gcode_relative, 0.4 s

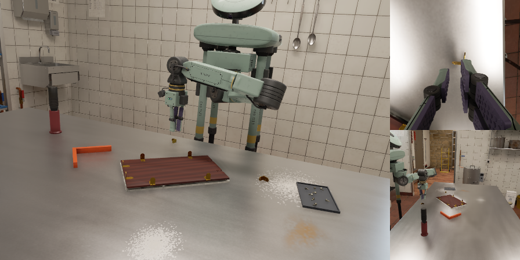R 491 -129 72, 1 0 -100, -98 19 -1, 15. Base. Camera 1533 310 403, -91 -30 -29, -34 94 8

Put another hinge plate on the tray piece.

G91 G1 X-8.8 Y0.2 Z-6.2 A0.0 B0.0 C-3.7 S12.4
